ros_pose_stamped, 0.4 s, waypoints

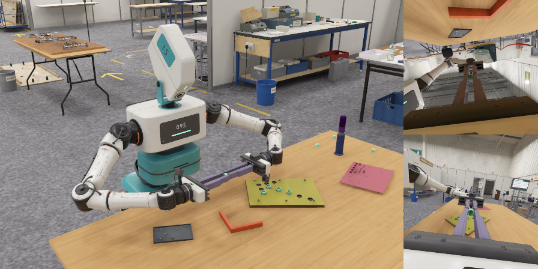R 440 -9 190, 0 100 0, 100 0 -1, 18. L 440 17 192, -1 -100 0, 100 -1 0, 14. Base. Camera 1469 -882 925, -74 56 -38, 61 79 -2
right_pose: {position: {x: 0.4398, y: -0.0091, z: 0.1899}, orientation: {x: -0.501, y: -0.499, z: -0.498, w: 0.502}}
right_gripper: {position: 0.0185}
left_pose: {position: {x: 0.4400, y: 0.0170, z: 0.1920}, orientation: {x: 0.501, y: 0.499, z: -0.501, w: 0.499}}
left_gripper: {position: 0.0138}
base: {forward: 0.0000, left: 0.0000, turn_left: 0.000}

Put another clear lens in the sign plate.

right_pose: {position: {x: 0.4393, y: -0.0091, z: 0.1901}, orientation: {x: -0.501, y: -0.500, z: -0.499, w: 0.500}}
right_gripper: {position: 0.0000}
left_pose: {position: {x: 0.4404, y: 0.0174, z: 0.1924}, orientation: {x: 0.502, y: 0.499, z: -0.499, w: 0.500}}
left_gripper: {position: 0.0258}
base: {forward: -0.0005, left: 0.0000, turn_left: 0.000}
